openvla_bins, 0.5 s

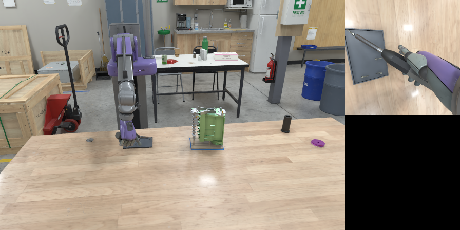R -237 135 1170, -52 63 58, 55 76 -34, 0, tips 65 96 79, 21 44 89, 5 35 82, -11 32 77, -27 41 73. Base. Camera 659, -1 -91 -42

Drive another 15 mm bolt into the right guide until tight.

129 133 131 127 128 127 0 128 128 128 128 128 128 128 128 128 128 128 128 128 128 128 128 128 128
